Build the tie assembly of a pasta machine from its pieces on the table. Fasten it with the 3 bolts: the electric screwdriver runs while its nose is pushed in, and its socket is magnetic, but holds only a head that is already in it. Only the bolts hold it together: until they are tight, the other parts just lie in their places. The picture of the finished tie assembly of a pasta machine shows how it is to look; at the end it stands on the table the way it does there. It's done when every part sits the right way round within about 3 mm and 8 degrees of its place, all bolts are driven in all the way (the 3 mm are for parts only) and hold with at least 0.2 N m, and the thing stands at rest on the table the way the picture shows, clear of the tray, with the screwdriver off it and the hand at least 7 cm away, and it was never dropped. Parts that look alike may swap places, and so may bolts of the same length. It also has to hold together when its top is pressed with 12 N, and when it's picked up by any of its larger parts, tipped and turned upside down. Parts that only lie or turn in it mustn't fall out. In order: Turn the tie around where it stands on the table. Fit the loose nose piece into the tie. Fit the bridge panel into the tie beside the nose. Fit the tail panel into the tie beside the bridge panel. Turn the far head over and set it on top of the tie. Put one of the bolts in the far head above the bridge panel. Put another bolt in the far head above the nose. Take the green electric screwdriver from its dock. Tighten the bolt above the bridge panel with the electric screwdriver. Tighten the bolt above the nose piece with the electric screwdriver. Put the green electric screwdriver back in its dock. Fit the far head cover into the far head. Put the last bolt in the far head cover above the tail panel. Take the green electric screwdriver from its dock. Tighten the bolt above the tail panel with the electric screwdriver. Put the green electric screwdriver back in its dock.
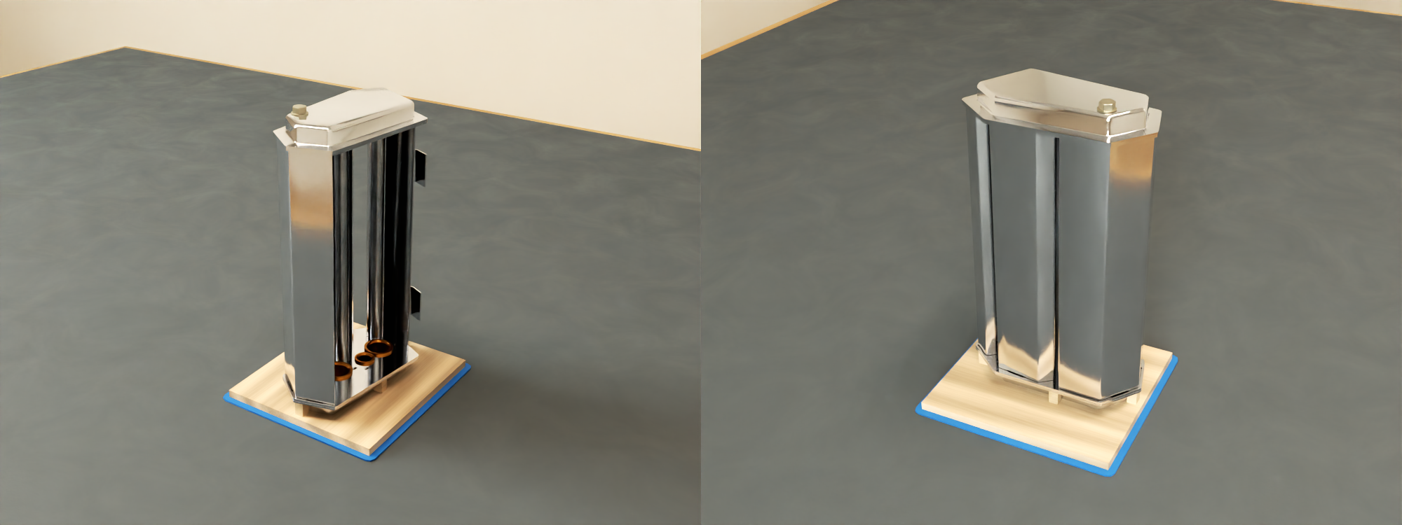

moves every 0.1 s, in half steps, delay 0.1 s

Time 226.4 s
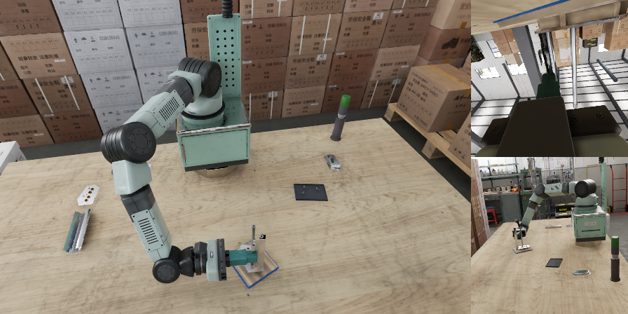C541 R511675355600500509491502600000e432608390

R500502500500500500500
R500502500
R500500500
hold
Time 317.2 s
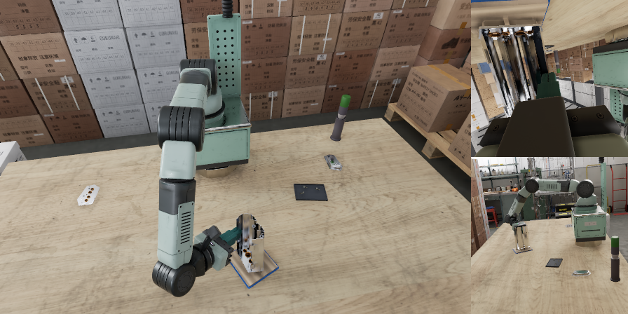C541 R499673372561534571424500565000e468592384

R500502502
hold
hold
Re450502502
hold
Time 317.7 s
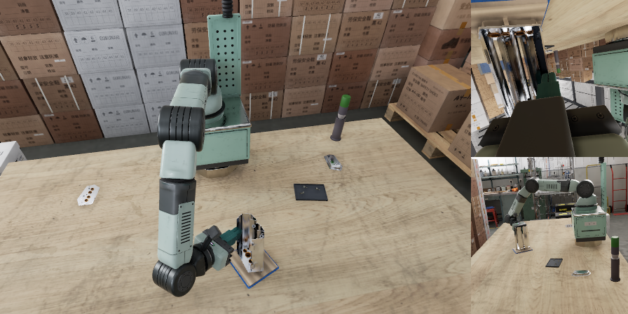C541 R499673372561534571424500565000e468592384

hold
hold
hold
hold
hold
R500502500
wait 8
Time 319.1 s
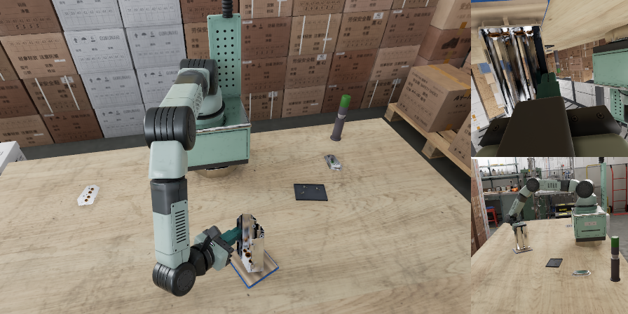C541 R499673372561534571424500565000e461592384

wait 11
R500502500500498500514
R500502500500498500509
hold
R500500502498500502500
R500500500
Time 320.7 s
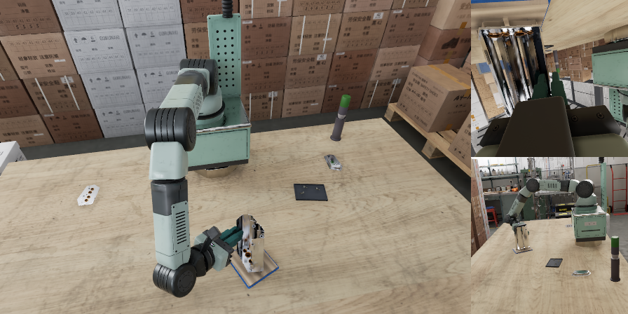C541 R499674372561534572423500564009e462592384

hold
hold
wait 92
R500498498
R492492489
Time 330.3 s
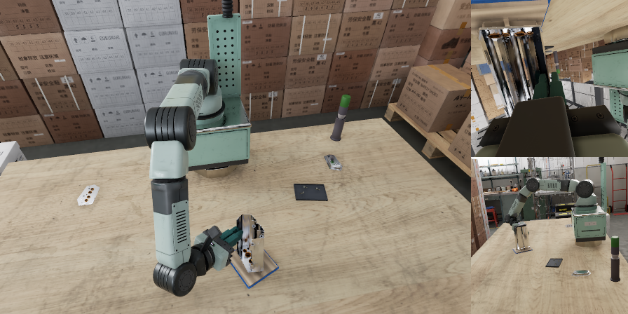C541 R499673372560535572423500564008e462592384

R482484479
R475472472
R473460472500500500503
R463444472498502500500
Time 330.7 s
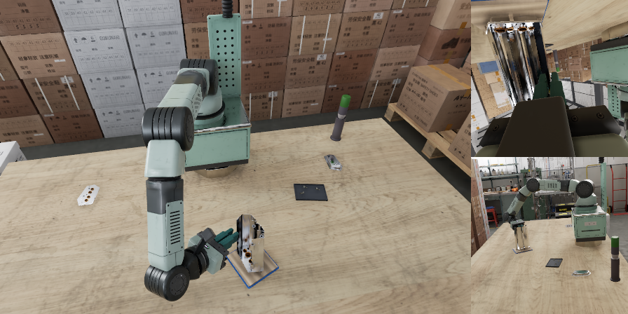C541 R494668367560535572423500564008e460591384

R451438474492502503500
R431462487481504509500
R414496506474504514500
R403512516468506515500
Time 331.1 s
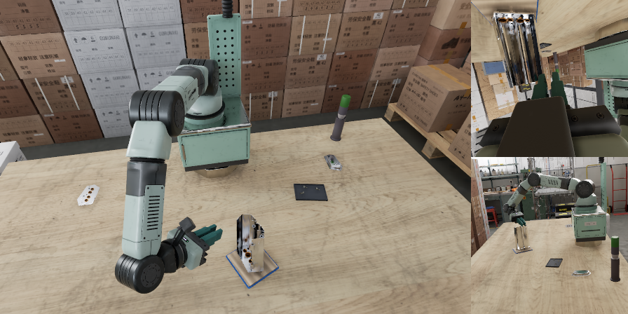C541 R480660364560547565425503566011e453580387

R402514519466506516500
R400514521466506518500
R400516521466506518500
R404518522466506518500
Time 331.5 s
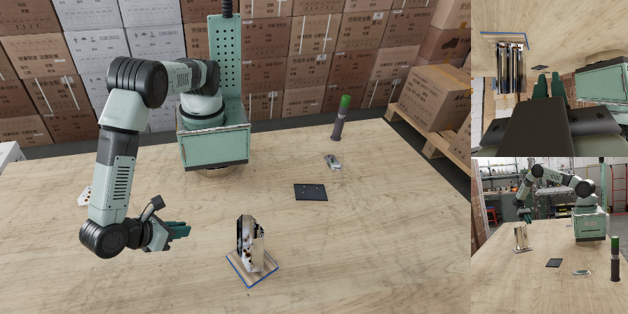C541 R458663368556568547428512568011e445565395

R403516526466506518500
R406514530468506517500
R408514532468506517500
R408512534466504518500
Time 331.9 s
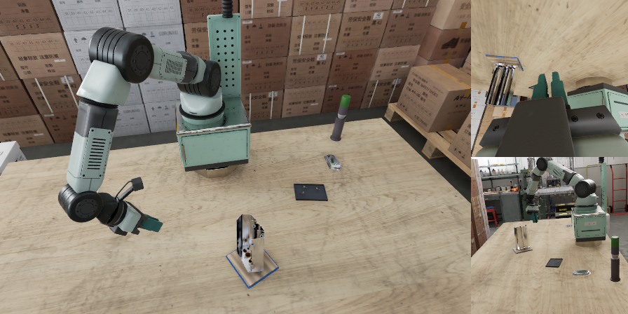C541 R440667374549583528429519568011e438557401

R407510536466504518500
R407510538466502516500
R408512542466502516500
R410512544466502516500
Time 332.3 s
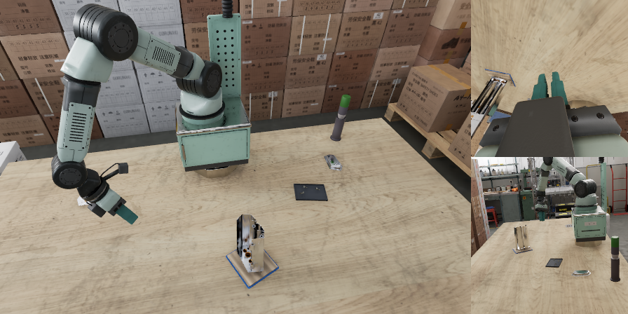C541 R417670383538593501428528563011e426547416

R410512545466500516500
R413510549474498513500
R416508555479498510500
R417508561489496506500
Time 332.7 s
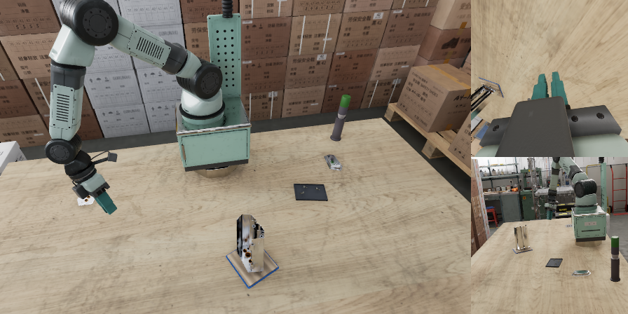C541 R398672394529594482424534556011e411546431

R421508564496494503500
R424510567498494500500
R427512573500494500500
R431512574500494500500
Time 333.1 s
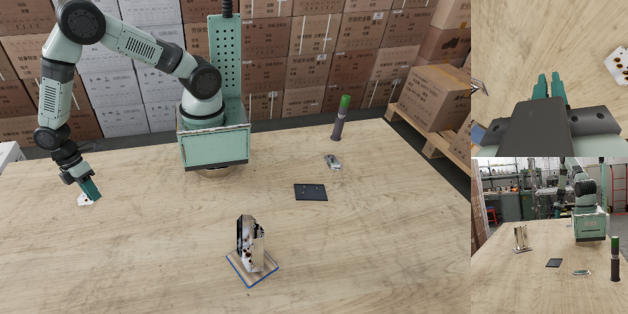C541 R381674409529594481421534551011e402549440

R435510574500494500500
R434510578502494500500
R436510580502494500500
R438508579500494502500
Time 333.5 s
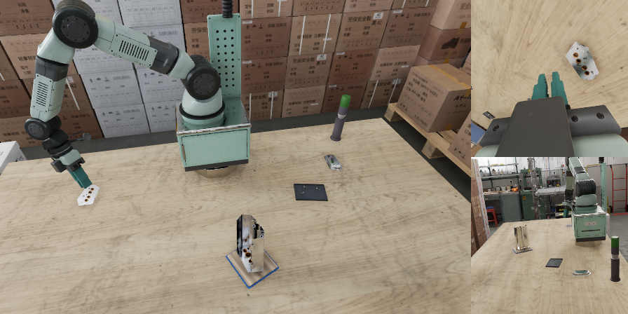C541 R366676426530594483419534548011e394555448

R445508570500494502500
R455506558500496500500
R468506542
R484502523500498500500
